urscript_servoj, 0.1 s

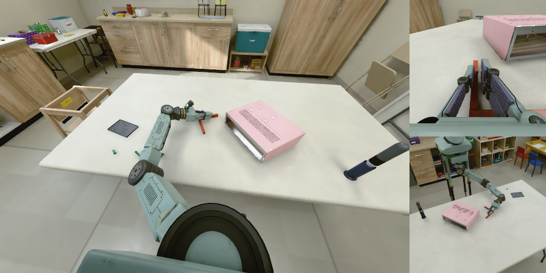R joints -58 61 69 62 53 69 81, 882 76 35, 39 -88 -26, -91 -41 -1, 13. Torso joints 607. Base. Camera 233 10 574, 65 9 -75, 13 -99 0
servoj([-1.0055, 1.0604, 1.2030, 1.0895, 0.9189, 1.2086, 1.4183])
rq_move(227)
set_torso([0.607])
set_base([0.000, 0.000, 0.0000])

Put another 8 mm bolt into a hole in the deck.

servoj([-1.0019, 1.0595, 1.2029, 1.0858, 0.9191, 1.2077, 1.4210])
rq_move(234)
